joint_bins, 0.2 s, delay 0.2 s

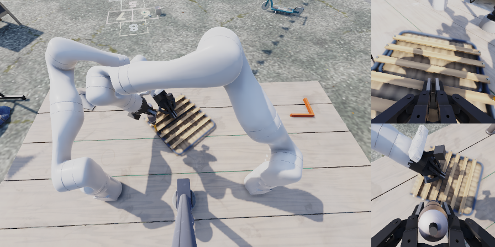R joints 63 43 -17 71 37 80 62, 351 140 206, 38 -23 -90, -51 -86 1, 38. L joints -12 70 -48 81 2 63 108, 441 47 50, -53 -53 -67, -76 65 8, 7. Camera -92 -3 811, 52 -2 -85, -4 -100 0

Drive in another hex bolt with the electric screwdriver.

128 128 128 128 128 128 128 83 128 128 128 128 128 128 128 25
